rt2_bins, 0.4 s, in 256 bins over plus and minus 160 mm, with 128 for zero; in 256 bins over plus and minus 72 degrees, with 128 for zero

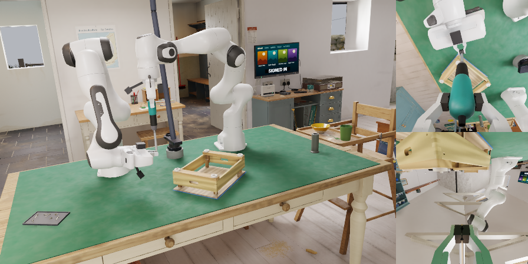R 388 -223 177, 0 100 -10, -100 0 0, 2. L 388 -212 400, 0 0 -100, -97 25 0, 35. Camera 1746 -580 650, -89 37 -27, 40 91 -6

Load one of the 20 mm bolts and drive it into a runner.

0 128 128 128 128 128 128 254 128 128 128 128 128 122 176
